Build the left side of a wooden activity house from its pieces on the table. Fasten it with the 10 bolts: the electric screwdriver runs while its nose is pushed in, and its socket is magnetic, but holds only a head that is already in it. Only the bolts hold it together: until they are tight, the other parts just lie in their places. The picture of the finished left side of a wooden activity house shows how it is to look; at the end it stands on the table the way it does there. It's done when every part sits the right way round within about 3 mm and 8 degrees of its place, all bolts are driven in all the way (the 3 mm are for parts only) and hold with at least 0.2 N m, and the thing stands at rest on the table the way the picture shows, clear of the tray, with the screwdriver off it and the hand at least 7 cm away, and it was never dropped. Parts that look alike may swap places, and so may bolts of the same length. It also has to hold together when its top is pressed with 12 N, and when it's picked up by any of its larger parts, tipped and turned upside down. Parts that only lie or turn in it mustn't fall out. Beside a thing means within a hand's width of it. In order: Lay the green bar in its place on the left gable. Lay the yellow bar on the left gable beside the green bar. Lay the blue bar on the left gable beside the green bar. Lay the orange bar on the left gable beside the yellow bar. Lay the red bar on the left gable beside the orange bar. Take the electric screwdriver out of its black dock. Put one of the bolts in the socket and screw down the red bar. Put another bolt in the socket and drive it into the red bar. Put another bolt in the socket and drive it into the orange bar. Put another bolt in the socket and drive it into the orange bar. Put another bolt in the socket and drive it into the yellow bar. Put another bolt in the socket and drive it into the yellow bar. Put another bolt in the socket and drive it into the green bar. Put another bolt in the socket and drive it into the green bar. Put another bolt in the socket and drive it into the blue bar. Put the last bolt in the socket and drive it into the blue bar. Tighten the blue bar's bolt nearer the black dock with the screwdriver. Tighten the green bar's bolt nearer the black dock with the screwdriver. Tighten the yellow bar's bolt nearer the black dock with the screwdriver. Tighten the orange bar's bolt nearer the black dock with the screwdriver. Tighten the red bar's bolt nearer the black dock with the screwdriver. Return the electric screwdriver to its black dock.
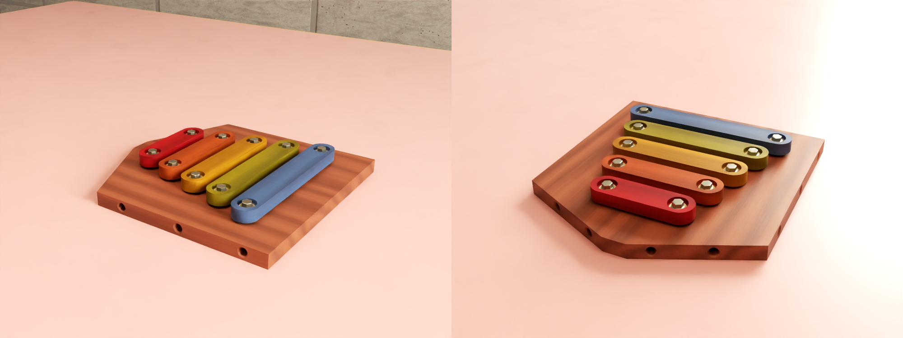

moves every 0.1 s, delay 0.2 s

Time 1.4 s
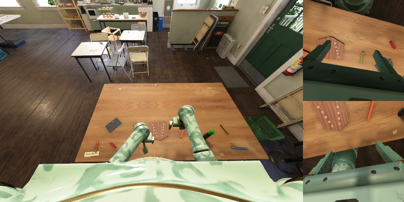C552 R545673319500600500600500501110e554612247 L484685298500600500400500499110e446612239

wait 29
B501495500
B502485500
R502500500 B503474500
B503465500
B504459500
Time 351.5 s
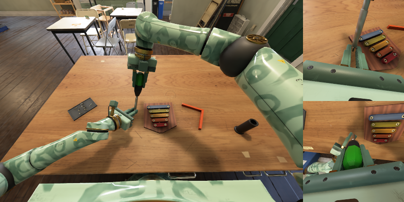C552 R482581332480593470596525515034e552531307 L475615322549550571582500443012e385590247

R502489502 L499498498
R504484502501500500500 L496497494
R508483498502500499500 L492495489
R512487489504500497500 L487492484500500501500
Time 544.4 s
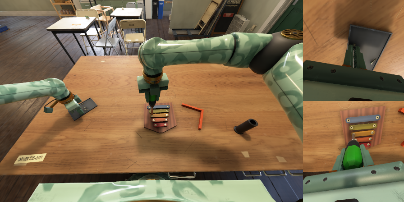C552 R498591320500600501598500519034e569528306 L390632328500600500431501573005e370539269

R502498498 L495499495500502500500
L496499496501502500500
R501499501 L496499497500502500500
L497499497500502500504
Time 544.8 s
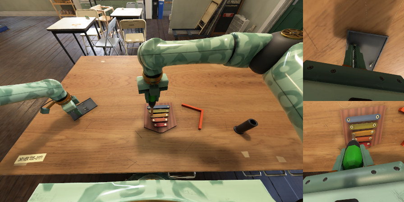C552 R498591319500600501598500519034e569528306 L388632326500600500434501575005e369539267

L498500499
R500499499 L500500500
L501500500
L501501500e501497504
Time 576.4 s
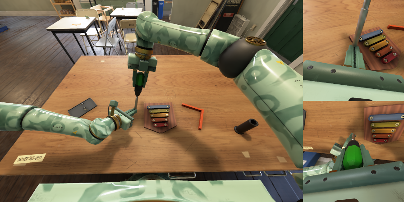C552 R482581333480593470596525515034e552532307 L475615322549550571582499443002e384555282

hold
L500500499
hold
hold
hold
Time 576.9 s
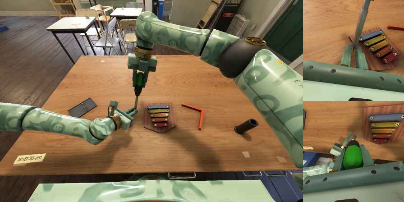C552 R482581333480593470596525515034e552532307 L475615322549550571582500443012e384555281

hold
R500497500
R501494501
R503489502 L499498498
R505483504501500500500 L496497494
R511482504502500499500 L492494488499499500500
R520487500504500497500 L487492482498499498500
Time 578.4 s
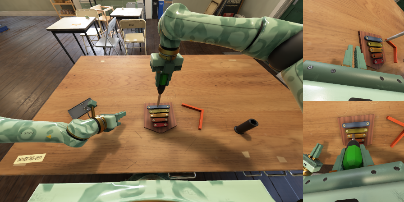C552 R511578331494600493598507518034e580525303 L460613316545560566587454483007e370551266

R510506498502500498500 L475502507472466475500
R503505499 L474502507472465476500
R501504499 L474502507473464477500
R500503500 L475502507474463478500
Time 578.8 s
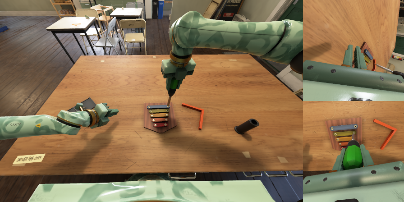C552 R521580328499600501598500519034e588524300 L450613319540570559557430544007e366547260

L475502507475461480500e498492496
Re500504500 L475502507476460481500
R500498499 L475502507476459482500
L474503506477458482500
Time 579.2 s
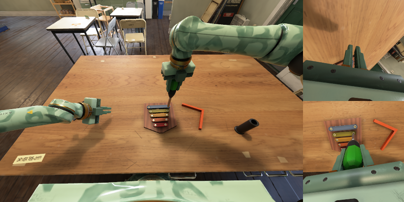C552 R521582329500600501598500519034e588526300 L439615322534579551500446584007e364545257

L474501507478458484500
L475502506479457485500
L476501506480456486500e501494505
L475502506480455488500
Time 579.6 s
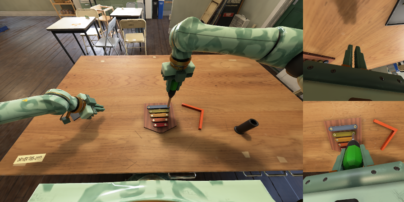C552 R521583329500600501598500519034e588527300 L429616325528587541439483577007e364543256

L475501507481454489500
L475501507482454490500
L475501506483453491500
L475501506484452493500
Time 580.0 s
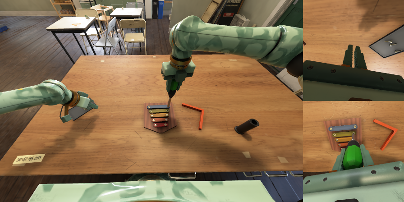C553 R521582328500600501598500519034e588527300 L418616328521593531404514525007e364541257

L475501506485452495500
L474501507486452496500
L473501506487451497500e506494512
L475501506488450498500
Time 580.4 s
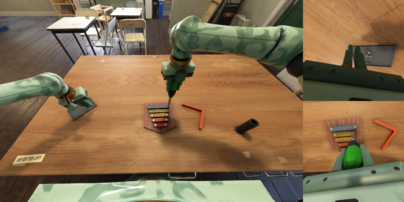C552 R521582328500600501598500519034e588527300 L408617331514597520414522455007e366540261

L475500507489450500500
L476501506490451501500
L478501506491455502500
L481502505493464503500
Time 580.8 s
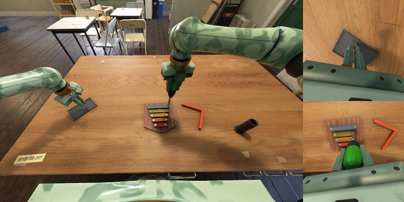C552 R521583329500600501598500519034e588527300 L397618334506599509466511406007e368539266

L487504503496475503500
L493505501498487502500
L498505499
L499504499500499500500
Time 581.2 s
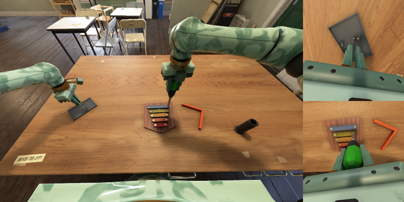C552 R521583329500600501598500519034e588527300 L389619336501600500518500402007e371539271

L500503499
hold
hold
hold
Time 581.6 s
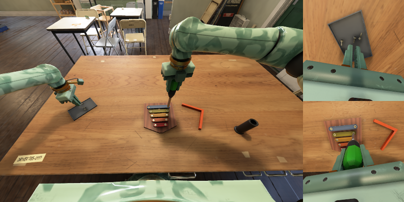C552 R521583329500600501598500519034e588527300 L389621336500600499523499403007e372539271

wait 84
R500500499 L500500500
R501503498 L500504500500499500500
R501507498 L500510499500498500500
R501510498 L500515498500498500500
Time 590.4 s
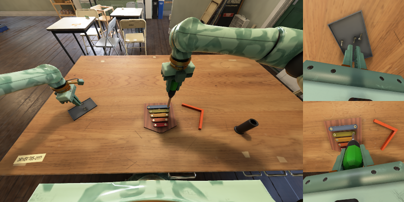C552 R521583329500600501598500519034e588527300 L389622337500600500523500403007e372540271

R500511499 L500517498501498500500
R500510499 L501515499501498500500
R500507499 L501512499
R501504499 L500509500
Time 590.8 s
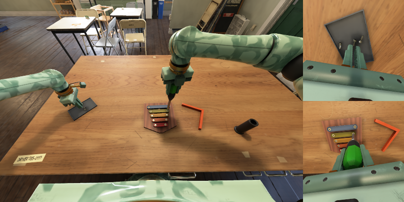C552 R521588328500600501598500519034e589530300 L389628336501600500526500403007e373542272

L499508499
R500500500 L499505499e502499503
L500503500
R499499500
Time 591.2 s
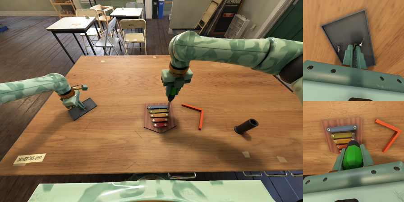C552 R521590328500600501598500519034e589532300 L389632336500600500526500404007e373544273

R498498499
R499498498
R501499498
R502499499
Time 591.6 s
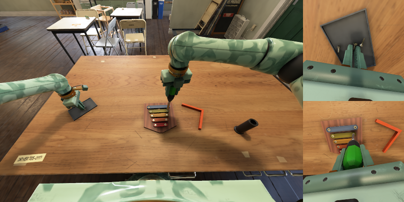C552 R521590328500600501598500519034e588532301 L389633336500600500526500404007e374544274

hold
R501498501
hold
R499499500
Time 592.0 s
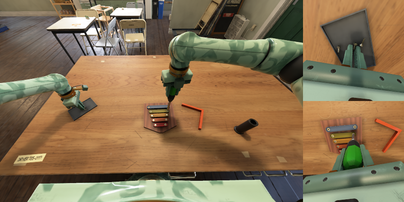C552 R521590328500600501598500519034e589532301 L389633336500600500526500404007e374544274

hold
hold
hold
hold
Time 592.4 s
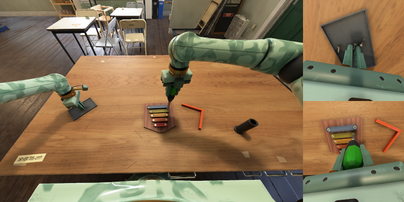C552 R521590328500600501598500519034e589532301 L389633337500600500526500404007e374544274

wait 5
L500501499500500500493
R500499500
hold
hold
R500500499
R499501499
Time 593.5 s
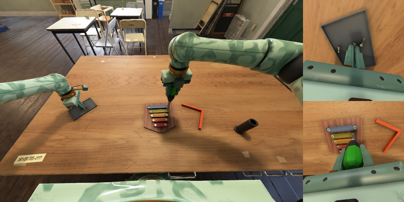C552 R521591329500600501598500519034e589532301 L389633336500600500526500404002e374544274

R500502500
R500502500
R500502500 L500500499
R500502499 L500497499
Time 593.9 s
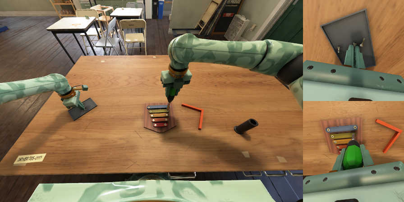C552 R521592329500600501598500519034e588533301 L389633336500600500526500404002e374544274

L500492499
L500485500
L501483500
R500501500 L500485500
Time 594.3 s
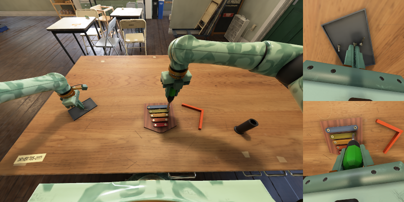C552 R521592329500600501598500519034e589533301 L389631336500600500526500404002e374543274

L500490499
hold
hold
hold
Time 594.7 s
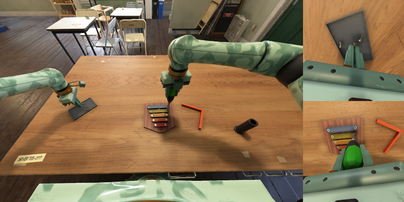C552 R521592329500600501598500519034e588533301 L389625336500600500526500404002e372541272

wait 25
L501499499500501500500
L506499499501507499500
L512498498503517499500
L521498496505530498500
L527498494507539498500
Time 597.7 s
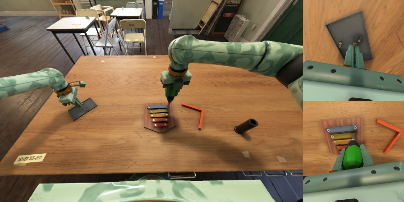C552 R521592329500600501598500519034e588533301 L390625336501600501523500403002e372541272

L532498494509546498500
L534498493510549499500
L535497493512549500500
L535496493513549502500e496500494
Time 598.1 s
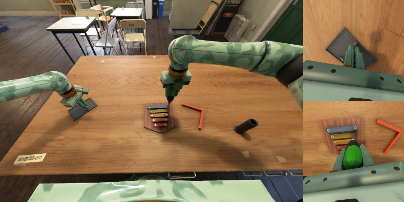C552 R521592329500600501598500519034e588533301 L400625334505599509471510405002e370542268

L534496493513549504500
L534497494514548505500
R500501499 L534497493515548506500
R500502499 L535497493516548507500
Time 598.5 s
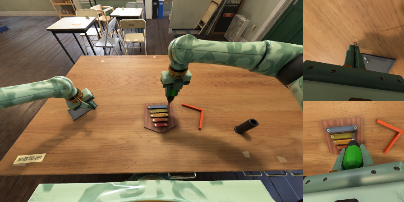C552 R521592328500600501598500519034e589533301 L414623331513597520416521450002e368542266

R500503499 L535497493517547509500
R500504500 L535497493518546510500
L535496493519545511500e504502506
L535496494519545513500
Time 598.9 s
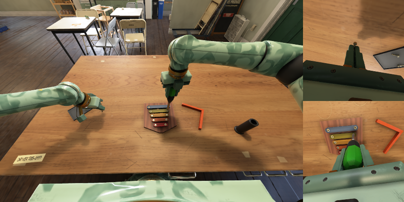C552 R521592328500600501598500519034e589533301 L429622329520593531403515519002e369544265

L534496494520544514500
L534497493521543515500
L534496493522542516500
R500502499 L535496493523541518500
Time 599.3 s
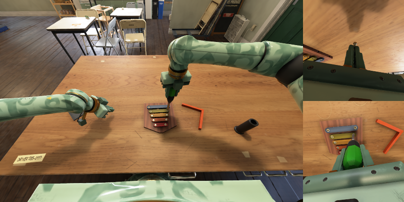C552 R521593329500600501598500519034e588533301 L443621326527587540435486575002e371546269

L534496493524540519500e513504516
R501502498 L534496493524539520500
L534495494525538520500
R501502499 L535496493526538522500
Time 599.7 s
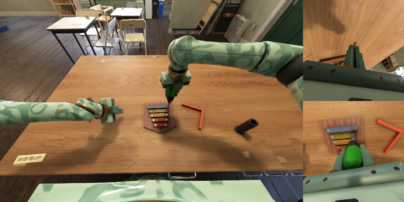C552 R521593328500600501598500519034e588533301 L457619323533580550495449586002e375549274

R501502500 L534496493527536523500
R501502501 L534495493527535524500e527501525
L534495492528534525500
R500502501 L534495493528533526500
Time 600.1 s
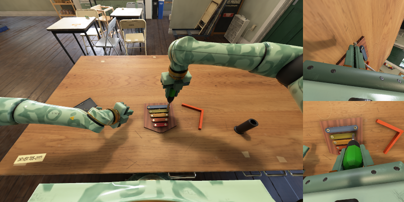C552 R521593328499600501598500519034e589534301 L472618321539571559553431548002e383551283

L534496493529530526500e540498527
R499502500 L533496493529529527500
R499502499 L533497494529527527500e539505519
L531499496526524525500
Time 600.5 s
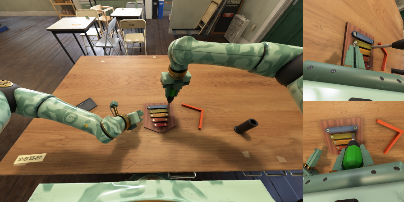C552 R521593329500600500598500519034e588534301 L486616318544561566586450488002e397550294

R499501498 L527504502520517518500e532507510
R500501498 L522510508513510512500e523510505
L516515512506505506500e513515500
R501502499 L511516512
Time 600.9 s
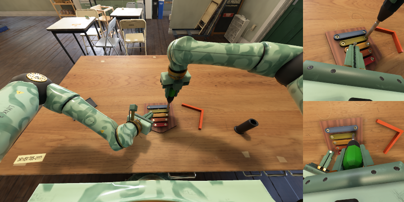C552 R521593329500600501598500519034e588534301 L498616316548551571585493448002e413552301

L506515509
R502502500 L504512505
R501502500 L501509502
R500502500 L500506501
